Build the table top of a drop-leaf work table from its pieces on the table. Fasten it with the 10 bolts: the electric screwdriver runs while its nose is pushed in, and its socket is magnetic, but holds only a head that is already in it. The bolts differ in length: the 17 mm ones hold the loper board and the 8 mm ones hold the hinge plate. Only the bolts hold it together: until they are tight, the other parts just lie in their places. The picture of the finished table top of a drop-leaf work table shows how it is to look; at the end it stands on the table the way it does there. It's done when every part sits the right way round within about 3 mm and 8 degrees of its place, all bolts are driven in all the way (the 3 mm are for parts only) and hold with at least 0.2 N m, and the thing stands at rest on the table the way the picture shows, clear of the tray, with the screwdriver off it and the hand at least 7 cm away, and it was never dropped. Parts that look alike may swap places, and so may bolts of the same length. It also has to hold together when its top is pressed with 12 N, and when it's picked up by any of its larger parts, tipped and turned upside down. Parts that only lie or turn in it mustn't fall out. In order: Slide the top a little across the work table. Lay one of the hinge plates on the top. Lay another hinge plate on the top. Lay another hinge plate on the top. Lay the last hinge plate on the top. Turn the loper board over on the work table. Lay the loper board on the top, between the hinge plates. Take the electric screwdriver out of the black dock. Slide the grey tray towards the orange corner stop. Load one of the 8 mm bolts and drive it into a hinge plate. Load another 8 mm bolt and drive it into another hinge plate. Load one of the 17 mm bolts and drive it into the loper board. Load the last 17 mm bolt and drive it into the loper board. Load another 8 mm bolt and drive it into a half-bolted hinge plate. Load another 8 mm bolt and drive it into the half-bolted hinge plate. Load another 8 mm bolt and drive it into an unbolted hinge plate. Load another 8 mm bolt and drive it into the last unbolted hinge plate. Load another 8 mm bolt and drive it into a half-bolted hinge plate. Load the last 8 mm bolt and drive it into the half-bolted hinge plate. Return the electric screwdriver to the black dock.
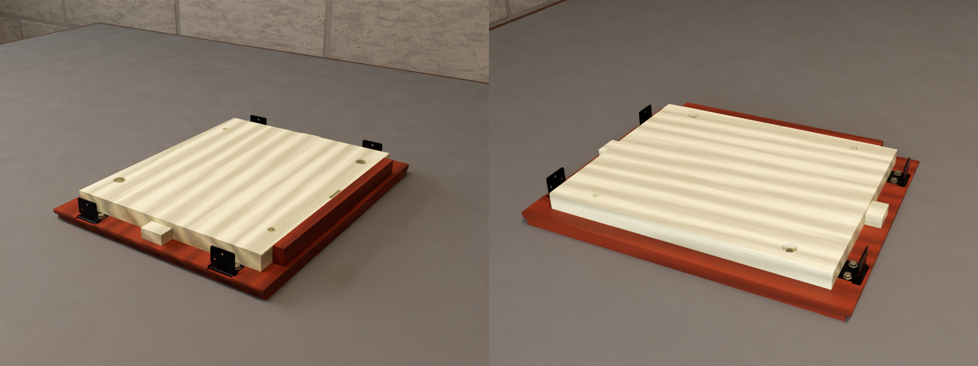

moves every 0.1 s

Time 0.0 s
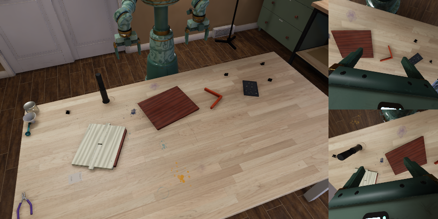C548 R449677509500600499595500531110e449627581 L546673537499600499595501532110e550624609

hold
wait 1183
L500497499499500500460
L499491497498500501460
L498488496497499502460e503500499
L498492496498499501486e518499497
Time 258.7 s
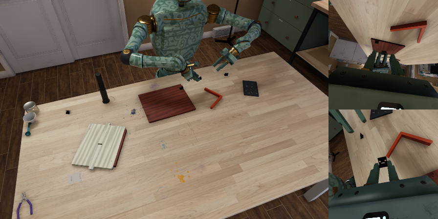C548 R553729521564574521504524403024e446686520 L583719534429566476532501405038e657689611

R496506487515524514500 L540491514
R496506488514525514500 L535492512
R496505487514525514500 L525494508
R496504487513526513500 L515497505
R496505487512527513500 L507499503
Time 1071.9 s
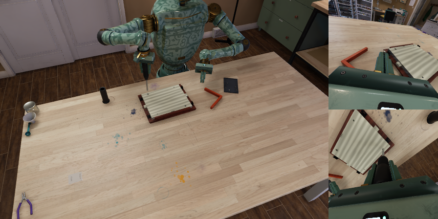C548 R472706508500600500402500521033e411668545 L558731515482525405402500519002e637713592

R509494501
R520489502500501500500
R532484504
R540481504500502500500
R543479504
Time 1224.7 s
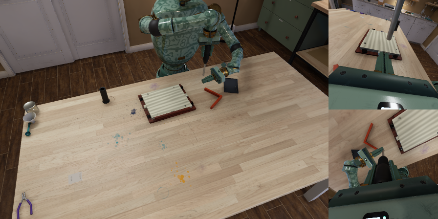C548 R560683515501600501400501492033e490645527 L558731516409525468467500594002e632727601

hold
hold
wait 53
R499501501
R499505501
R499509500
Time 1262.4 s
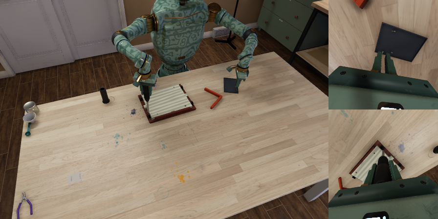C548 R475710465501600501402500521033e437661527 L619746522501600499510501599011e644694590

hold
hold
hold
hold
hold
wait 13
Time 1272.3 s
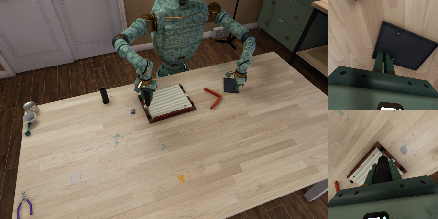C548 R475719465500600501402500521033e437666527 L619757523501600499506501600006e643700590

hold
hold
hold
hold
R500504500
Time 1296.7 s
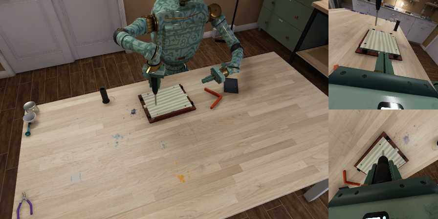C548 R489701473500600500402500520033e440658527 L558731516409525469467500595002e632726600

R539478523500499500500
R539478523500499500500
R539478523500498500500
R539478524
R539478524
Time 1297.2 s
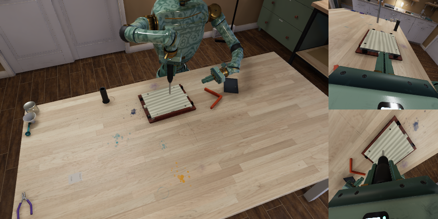C548 R510690485500600500402500518033e450651525 L558731516409525469467500595002e632726600

R539478523500499499500
R538478523
R538477524500499500500
R539482525500499500500
R540489525
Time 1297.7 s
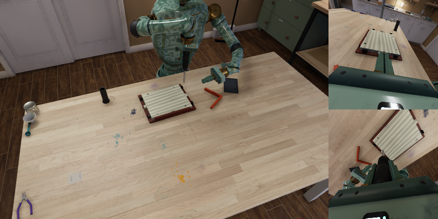C548 R531680497500600500401500516033e464644525 L558731516409525468467500595002e632726600

R540495525500499500500
R541498526
R542500526500499499500
R541501526
R535503522
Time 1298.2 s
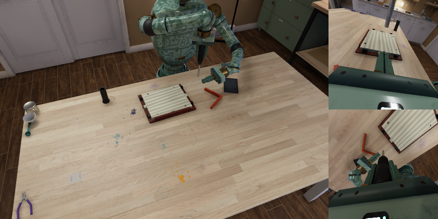C548 R553680511500600501401500515033e482644526 L558731516409525468467500595002e632726600

R528506518500499500500
R518506511
R508505506
R502502502
hold
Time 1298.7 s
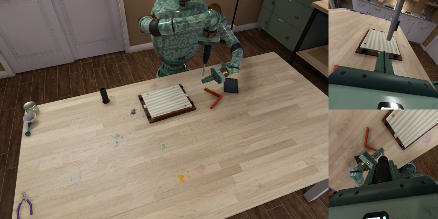C548 R560683515500600501401500514033e490645527 L558731516409525469467500595002e632726600

hold
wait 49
R500499501
R500502501
R499506501
R499511501e498512495
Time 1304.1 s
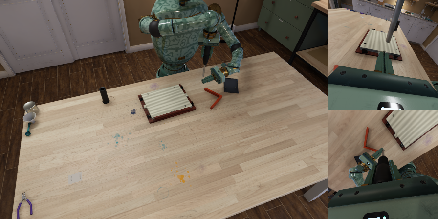C548 R560684515500600501401500514033e490646527 L558731516409525468467500595002e632726600

R500513501
R500512501
R500508501
R499505501
R500503500
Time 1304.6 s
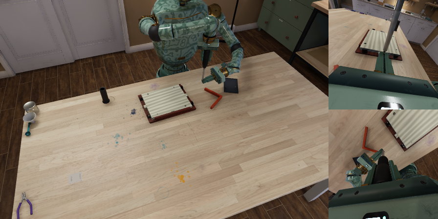C548 R559691515500600501401500514033e489651525 L558731516409525468467500595002e632727600

R500502500
R500501501
R499500501
hold
R500499501499500500500
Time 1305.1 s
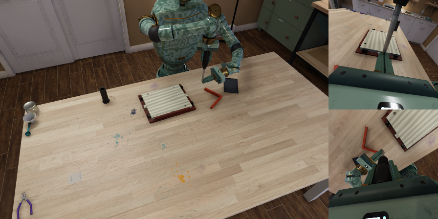C548 R559692515500600501401500514033e489652524 L558731516409525468467500595002e632727600

R500499502499499500500
R499499501499495500500
R498499500500493500500
R499499500500504500500
R500499500500514500500
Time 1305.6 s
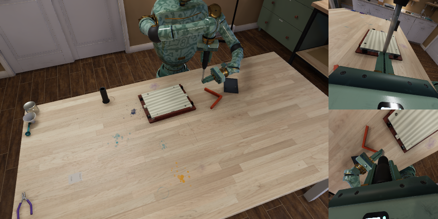C548 R559692515501600501401501512033e488652524 L558731516409525468467500595002e632727600

R500499501499508500500
R500499501499496500500
hold
R500498500
R499498500500499500500
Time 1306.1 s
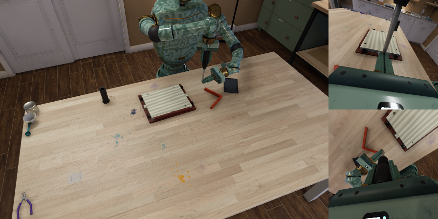C548 R559692515500600500401500514033e489652524 L558731516409525468467500594002e632727600

hold
hold
R500498501
hold
hold
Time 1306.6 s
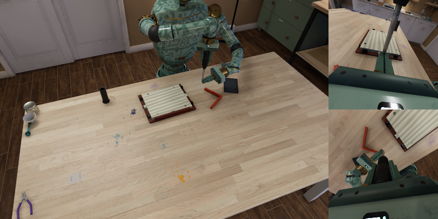C548 R559692515501600501401500514033e489652524 L558731516408525468467500595002e632727600

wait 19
L500500501500500500515
L500500501500500500509
hold
hold
hold
hold
hold
hold
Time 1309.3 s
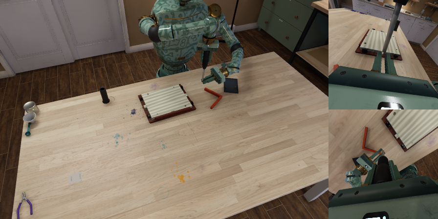C548 R559692515500600500401500514033e489652524 L558731516409525468467500595011e632727600

hold
hold
hold
hold
hold
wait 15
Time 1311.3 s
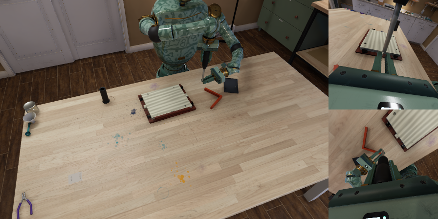C548 R559692515500600500401500514033e489652524 L558731516409525468467500595011e632727600

hold
hold
hold
hold
hold
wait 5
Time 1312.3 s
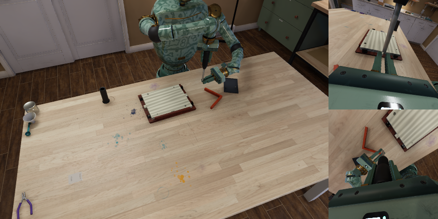C548 R559692515500600500401500514033e489652524 L558731516409525468467500595011e632727600

hold
hold
hold
hold
hold
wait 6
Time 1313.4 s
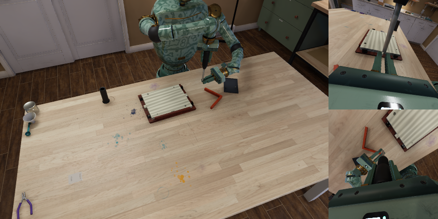C548 R559692515500600500401500514033e489652524 L558731516409525468467500595011e632727600

hold
hold
hold
hold
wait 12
R500497501 L501498501
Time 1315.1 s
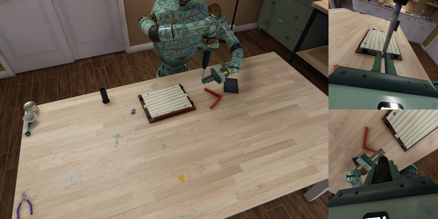C548 R559692515500600500401500514033e489652524 L558731516409525468467500595011e632727600

R500495501 L504498502
R500491501 L508497504
R500486501 L512497505
R496484501 L513497505498501499500
R490485499500501500500 L508498504494502497500
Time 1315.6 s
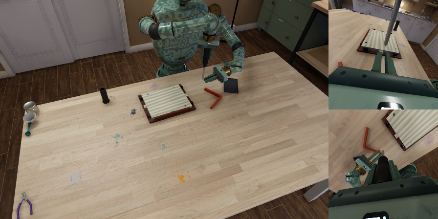C548 R559687515500600500401500514033e489649526 L563730517408525469468501595011e635726602

R479488497500503500500 L505500502488505494500
R467493495500504500500 L506501502481509490500e495501497
R458497493500504500500 L507501503476512488500
R453501493500503500500 L508501503473513486500
R452505494500502500500 L509502503472514486500
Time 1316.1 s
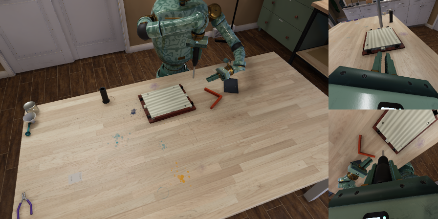C548 R541685511501600500402501520033e471648523 L567731519409532474487539591011e634725602

R452508494 L509502503472515486500
R453510493500501501500 L509502504473516487500
R453511493 L509501503473516487500
R453511493 L510502503473516487500
R452511493 L509502503473517488500
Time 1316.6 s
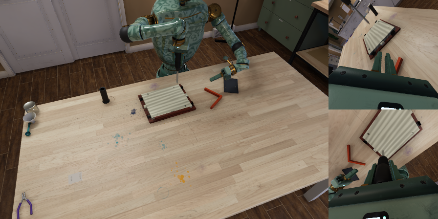C548 R516690507501600500402501521033e448653525 L573733520411542481524578558011e633724599

R452511493 L509502504473518488500
R453511493 L509502503474518489500
R453511493 L510502503474519489500e497500494
R453510492 L510502503475519489500
R453510492 L510502503475519489500
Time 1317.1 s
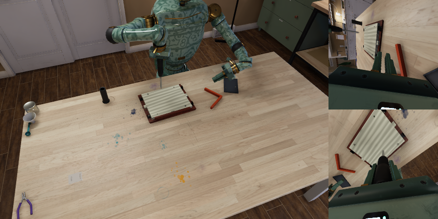C548 R491697503501600500402501521033e427658534 L578734521416552487552585503011e632724597

R452510493 L510503503475520489500
R452510493 L510503503476521489500
R455510493 L510502503477522490500
R461512494 L510502503477522490500
R470515496 L511503503477523490500e495500495
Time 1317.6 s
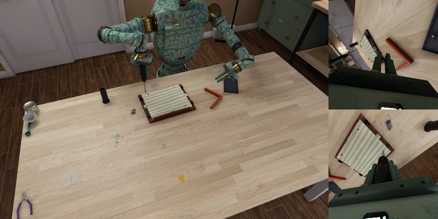C548 R467703499501600500402501521033e412664545 L584736522423563493557563446011e632722595

R481516498 L511503503477524490500
R492513499 L510503502478524491500
R498508500 L510502502479524491500
L511502503479525491500
L511503503479526491500
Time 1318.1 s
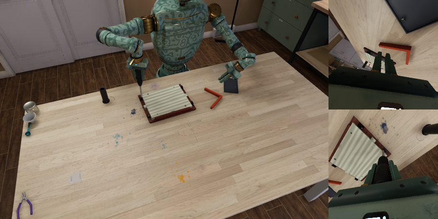C548 R462710498500600500402500521033e410667548 L589737522432574497530524408011e630722592

L511503503480526491500
L511503503481527491500e495501496
L511503502482527491500
L511503502483527492500e501497498
L512503503483528492500e507493500
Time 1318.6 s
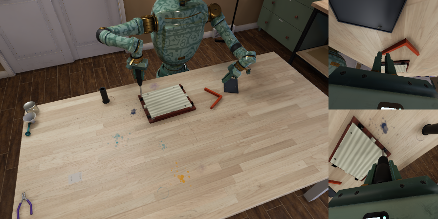C548 R462710498500600500402500521033e410667548 L595739523444583501481488402011e629721591

L512503503484528492500e509492501
L511502503484529492500e509491501
L511502503485530492500
L511503503486530492500e505495500
L512503502487530492500e507493501
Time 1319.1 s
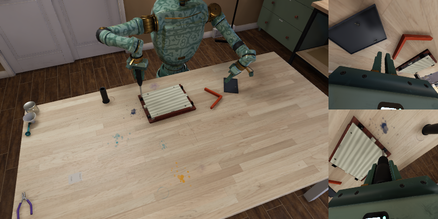C548 R462710498500600500402500521033e410667548 L601741525458591502432470433011e633718591

L512503502488531492500e508493501
L511502503489531492500e507493502
L511503503489531492500
L512502502490531492500e505495502
L512503502491532492500e507493502
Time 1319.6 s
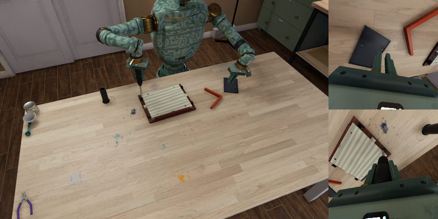C548 R462710498500600500402500521033e410667548 L607743526474596503404474488011e636715592

L512502502492532492500e507493502
L512503503493533492500e506494502
L511503503494532492500
L511503502495532492500e504496502
L511503502497532492500
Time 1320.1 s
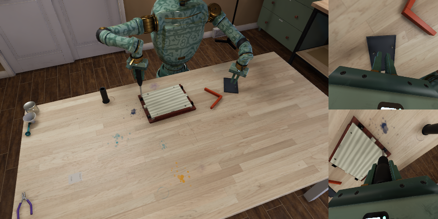C548 R462710498500600500402500521033e410667548 L613745527490599501412490547011e639712593

L512502503497531492500
L510502502498527493500
L507502501499519495500
L504501501499511497500
L501500501499504499500
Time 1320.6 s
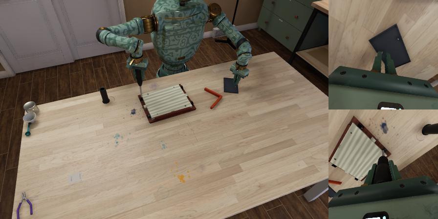C548 R462710498500600500402500521033e410667548 L618746528501600500439501579011e638714594

hold
hold
hold
hold
hold
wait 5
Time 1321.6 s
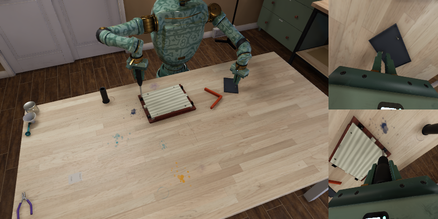C548 R462710498500600500402500521033e410667548 L618746528501600500439501579011e638714594

hold
hold
hold
hold
hold
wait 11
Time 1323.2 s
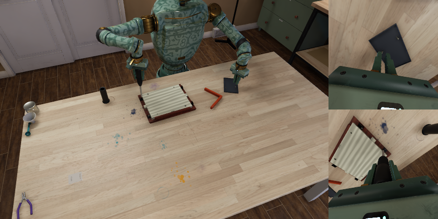C548 R462710498500600500402500521033e410667548 L618746528501600500439501579011e638714594

hold
hold
hold
hold
hold
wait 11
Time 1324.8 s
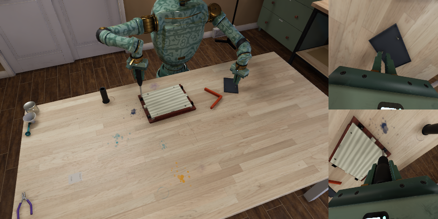C548 R462710498500600500402500521033e410667548 L618746528501600500439501579011e638714594

hold
hold
hold
hold
hold
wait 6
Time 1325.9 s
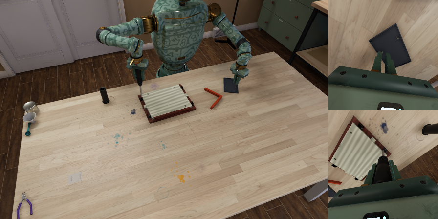C548 R462710498500600500402500521033e410667548 L618746528501600500439501579011e638714594

hold
hold
hold
hold
hold
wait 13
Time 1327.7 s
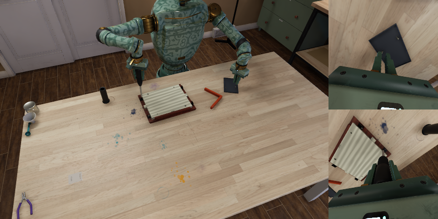C548 R462710498500600500402500521033e410667548 L618746528501600500439501579011e638714594

hold
hold
hold
hold
hold
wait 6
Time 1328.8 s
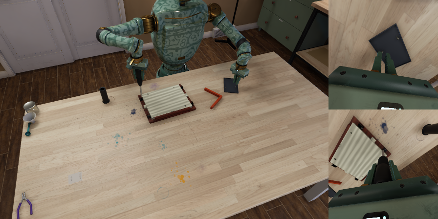C548 R462710498500600500402500521033e410667548 L618746528501600500439501579011e638714594

hold
hold
hold
hold
hold
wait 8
